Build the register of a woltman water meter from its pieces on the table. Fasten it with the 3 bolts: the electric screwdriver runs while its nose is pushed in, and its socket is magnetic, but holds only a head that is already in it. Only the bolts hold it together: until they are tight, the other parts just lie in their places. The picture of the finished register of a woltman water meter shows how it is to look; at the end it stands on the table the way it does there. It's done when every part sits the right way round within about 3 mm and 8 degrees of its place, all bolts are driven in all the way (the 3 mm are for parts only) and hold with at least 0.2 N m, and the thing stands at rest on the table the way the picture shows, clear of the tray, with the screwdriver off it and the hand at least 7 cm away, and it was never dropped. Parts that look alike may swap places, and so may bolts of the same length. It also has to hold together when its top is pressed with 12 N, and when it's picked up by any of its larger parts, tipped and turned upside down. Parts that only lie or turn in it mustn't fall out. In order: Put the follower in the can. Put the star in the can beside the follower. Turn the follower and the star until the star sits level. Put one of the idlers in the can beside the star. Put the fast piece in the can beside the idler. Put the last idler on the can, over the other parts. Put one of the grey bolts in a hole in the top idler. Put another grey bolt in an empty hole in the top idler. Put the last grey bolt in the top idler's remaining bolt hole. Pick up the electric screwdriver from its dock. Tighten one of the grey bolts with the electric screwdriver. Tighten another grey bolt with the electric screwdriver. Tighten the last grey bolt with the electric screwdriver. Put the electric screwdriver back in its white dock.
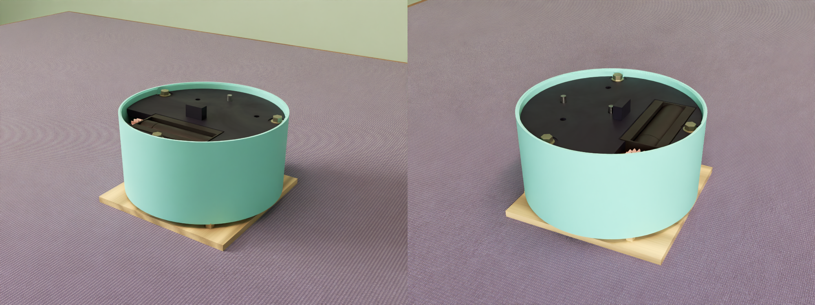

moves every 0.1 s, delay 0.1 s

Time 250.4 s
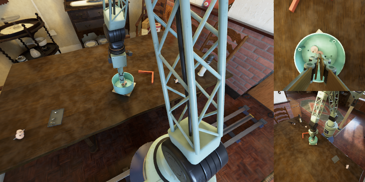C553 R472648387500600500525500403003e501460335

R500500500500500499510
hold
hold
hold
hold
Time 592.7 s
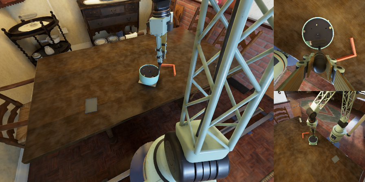C553 R539612407516598491555499583036e535450326

R499498500501492500500
R500497499501501500500
R501497500500505501500
R500497501500498501500
R500496500500495500500
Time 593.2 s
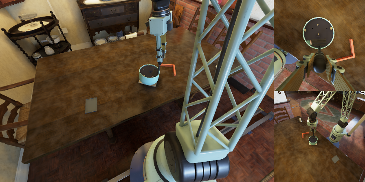C553 R539611406516598491551499586036e535450325

R499496500500503499500
R500497501500506500500
R500498501500499501500
R500498500500495501500
R500496499500499500500
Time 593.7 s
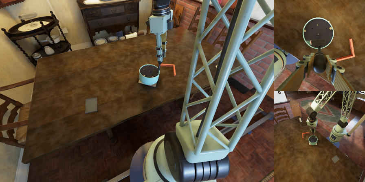C553 R539610407516598491551499586036e535449324

R500496499500503499500
R500497500
R500499500500501500500
hold
hold
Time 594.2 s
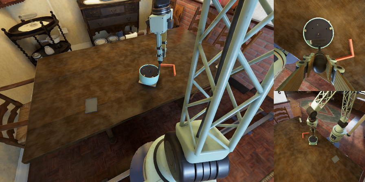C553 R539609407517598492551499586036e535449324

hold
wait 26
R499497501
R499493501
R495489506
R490487514500501500500
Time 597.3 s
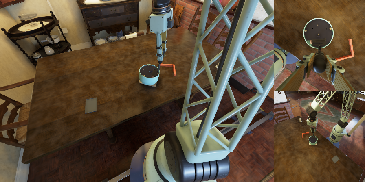C553 R539608407516598491551499586036e535449323

R483490525500502500500
R478496533500503500500
R475500534
R476501532500502500500
R482500524
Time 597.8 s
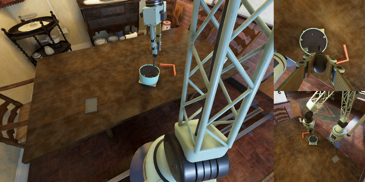C553 R530604420517598490554500584036e531453332

R490501516502501501500
R497500507
hold
hold
hold
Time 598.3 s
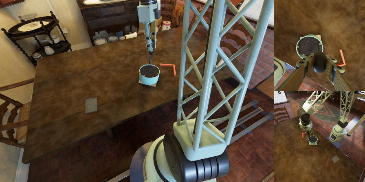C553 R524605428516598490556499583036e529456338

hold
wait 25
R499500500
R498501501
R497503502
R496504503
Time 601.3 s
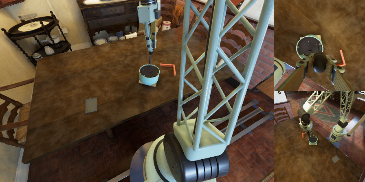C553 R524605428516598491556499583036e528456338

R496505503
R498504502
R499503501
hold
hold
